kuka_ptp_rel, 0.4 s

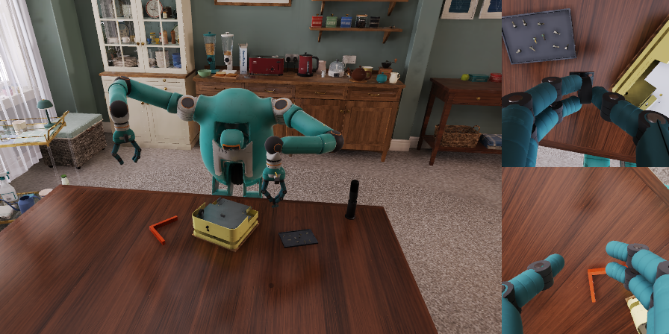R joints 61 111 -50 117 -71 83 76, 331 -440 272, 0 0 -100, -64 77 0, 40, tips 0 -29 145, 12 28 146, -12 27 147. L joints 68 60 -50 111 -101 100 -20, 438 216 182, 5 4 -100, 14 -99 -3, 6, tips 0 12 145, 12 -11 146, -12 -11 146. Torso joints 481. Base. Camera 1601 224 922, -89 -8 -46, -9 100 1

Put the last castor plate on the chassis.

R: PTP_REL {A1 -0.03, A2 -0.05, A3 -0.02, A4 -0.01, A5 -0.03, A6 0.01, A7 0.01}
R: GRIP(39.4)
L: PTP_REL {A1 1.98, A2 -5.77, A3 -0.34, A4 -4.12, A5 -1.88, A6 1.32, A7 28.30}
L: GRIP(0.0)
